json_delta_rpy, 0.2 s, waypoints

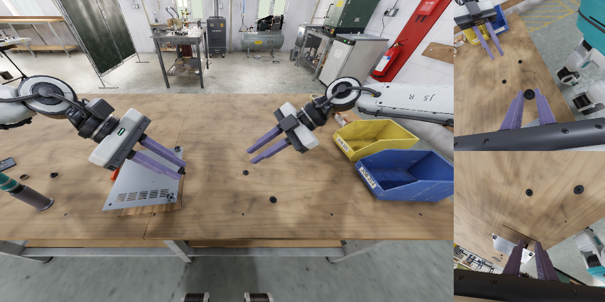R 474 -83 190, -1 67 -74, -93 -28 -25, 26. L 398 129 214, 0 -65 -76, -97 19 -17, 26. Base. Head 0 45. Camera 151 0 531, 71 0 -71, 0 -100 0

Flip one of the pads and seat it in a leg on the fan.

{"right": {"position": {"x": 13.9, "y": -2.6, "z": -18.7}, "rotation": {"roll": -9.0, "pitch": 0.4, "yaw": -1.0}}, "left": {"position": {"x": 1.0, "y": 14.6, "z": -15.9}, "rotation": {"roll": 8.5, "pitch": 0.0, "yaw": 0.0}, "grip": 0.16}}
